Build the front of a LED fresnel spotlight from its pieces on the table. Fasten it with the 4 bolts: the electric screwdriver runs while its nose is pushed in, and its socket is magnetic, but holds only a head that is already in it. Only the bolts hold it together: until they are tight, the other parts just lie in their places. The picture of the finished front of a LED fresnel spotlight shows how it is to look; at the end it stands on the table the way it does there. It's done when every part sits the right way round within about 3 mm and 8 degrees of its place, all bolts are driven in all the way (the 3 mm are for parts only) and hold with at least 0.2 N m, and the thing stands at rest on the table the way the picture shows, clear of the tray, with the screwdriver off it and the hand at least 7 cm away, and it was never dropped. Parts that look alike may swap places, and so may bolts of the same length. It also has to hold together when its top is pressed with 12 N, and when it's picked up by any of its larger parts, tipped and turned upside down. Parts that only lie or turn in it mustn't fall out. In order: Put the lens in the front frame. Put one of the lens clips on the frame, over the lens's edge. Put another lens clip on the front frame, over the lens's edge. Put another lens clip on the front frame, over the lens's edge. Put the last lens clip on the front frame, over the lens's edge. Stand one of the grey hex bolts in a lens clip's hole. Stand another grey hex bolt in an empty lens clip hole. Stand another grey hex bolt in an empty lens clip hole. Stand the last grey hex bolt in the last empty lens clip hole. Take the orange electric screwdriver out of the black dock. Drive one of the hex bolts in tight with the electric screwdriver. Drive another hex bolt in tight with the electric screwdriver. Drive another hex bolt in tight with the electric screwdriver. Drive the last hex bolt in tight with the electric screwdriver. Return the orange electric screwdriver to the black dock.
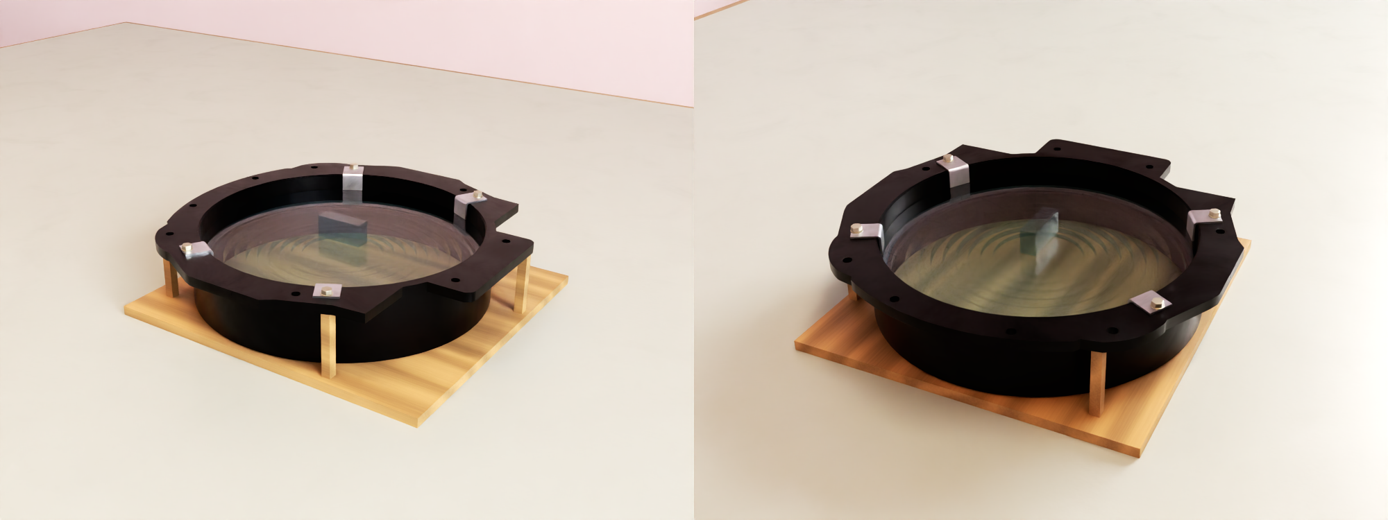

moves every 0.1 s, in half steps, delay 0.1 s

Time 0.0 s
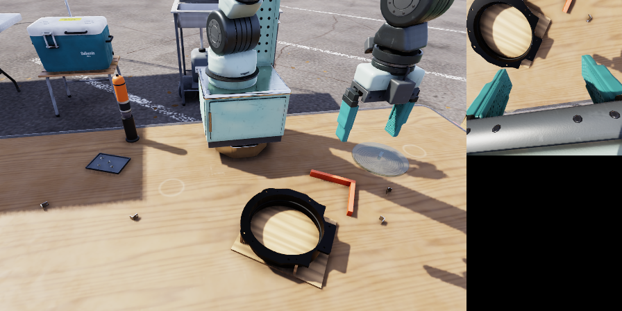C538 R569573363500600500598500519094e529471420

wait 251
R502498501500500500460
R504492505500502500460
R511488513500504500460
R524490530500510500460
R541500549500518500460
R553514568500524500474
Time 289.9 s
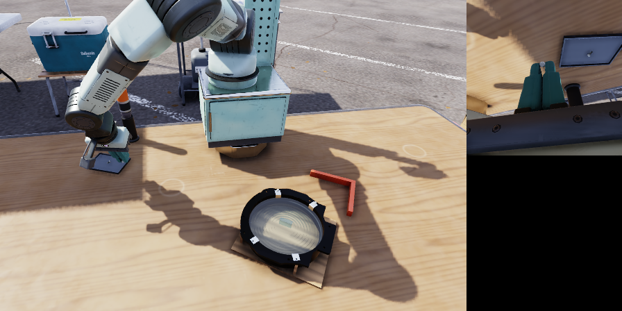C538 R428627409500593538400501499006e485515376

R583486435470438492500
R582488434474438490500
R578492436479438488500
R578494436482438487500
R580494437485438487500
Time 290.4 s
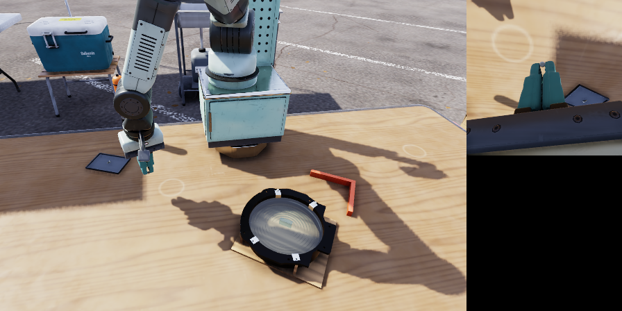C538 R450624392493599511416500445006e489492390

R579494439489438487500
R581496436493436489500
R579496435497438494500
R582498434499438497500
R582500434499438497500
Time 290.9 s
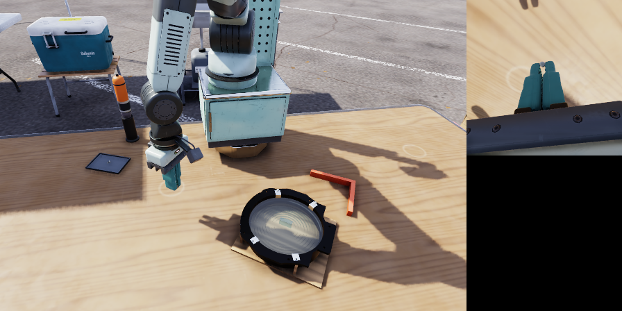C538 R470623376499600500458500409006e493487393

R582502437499438497500
R583500439500438500500
R584500438500438500500
R583502435500438500500
R583504435500436500500
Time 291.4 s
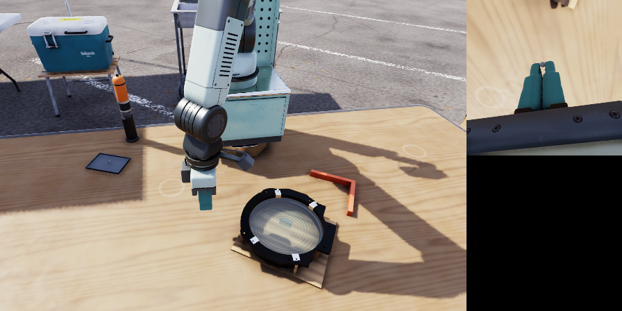C538 R492623360500600500513500401006e509490390

R580506437500440500500
R573512445498446499500
R562518457498454499500
R543520469498466499500
R524520482500480500500
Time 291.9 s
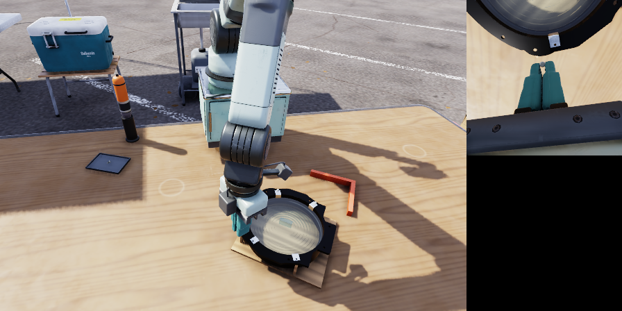C538 R511625346500600500559500420006e520496387

R509512492
hold
hold
hold
hold
hold
